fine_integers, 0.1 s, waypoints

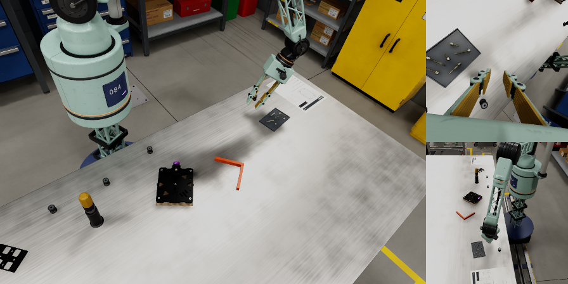R 599 455 66, -25 -38 -89, -85 -36 39, 40. Base. Camera 877 -629 1011, -26 59 -76, 86 50 9
59908,45454,6640,22657,-14099,-152,3979,0,0,0

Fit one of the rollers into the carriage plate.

59526,46699,6887,23825,-13952,-3511,3979,6,18,-2
